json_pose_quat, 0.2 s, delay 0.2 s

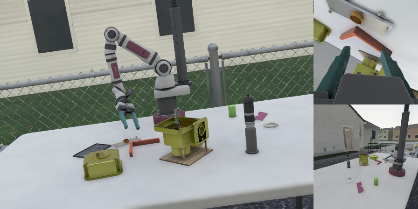R 220 -180 827, 78 23 -58, -49 80 -35, 52. Camera 1689 -28 1258, -97 -2 -23, 2 99 -14
{"arm": {"position": [0.220, -0.180, 0.827], "rotation": [0.457, -0.318, 0.830, -0.037], "gripper": 0.052}}

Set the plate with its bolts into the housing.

{"arm": {"position": [0.230, -0.189, 0.833], "rotation": [0.318, -0.505, 0.799, -0.082], "gripper": 0.060}}
